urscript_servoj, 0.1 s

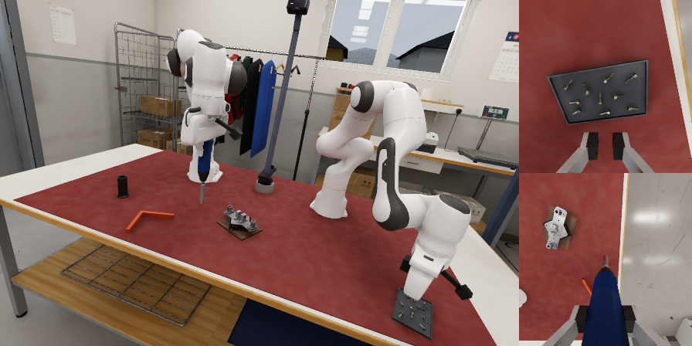R joints -12 22 48 94 -17 72 -50, 619 -46 360, 0 0 -100, 100 0 0, 34. L joints -14 29 -12 122 12 31 -151, 570 621 76, 0 0 -100, 90 -44 0, 15. Camera 1262 304 576, -90 -25 -35, -31 94 13
servoj([-0.2059, 0.3780, 0.8465, 1.6338, -0.2965, 1.2636, -0.8708]) # right
rq_move(146) # right
servoj([-0.2455, 0.5038, -0.2179, 2.1217, 0.2009, 0.5336, -2.6407]) # left
rq_move(207) # left

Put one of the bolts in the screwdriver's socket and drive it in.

servoj([-0.2056, 0.3775, 0.8467, 1.6310, -0.2960, 1.2670, -0.8711]) # right
rq_move(178) # right
servoj([-0.3216, 0.5463, -0.1484, 2.0556, 0.1414, 0.5469, -2.8962]) # left
